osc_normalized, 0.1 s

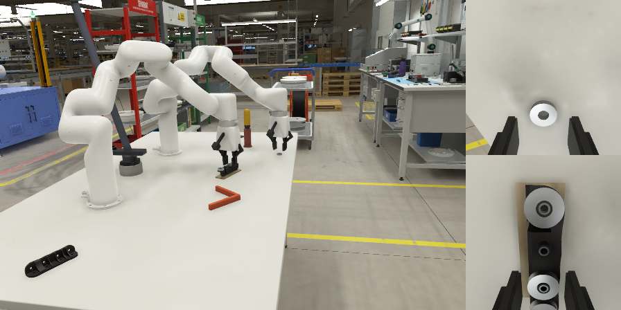R 442 40 60, 0 0 -100, -92 38 0, 38. L 632 344 48, 0 0 -100, -93 38 0, 44. Camera 764 -1432 507, -20 94 -27, 98 19 -4

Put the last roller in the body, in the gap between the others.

[0.000, 0.000, 0.000, 0.000, 0.000, 0.000, 0.14, 0.000, 0.000, -0.031, 0.000, 0.000, 0.000, 0.01]
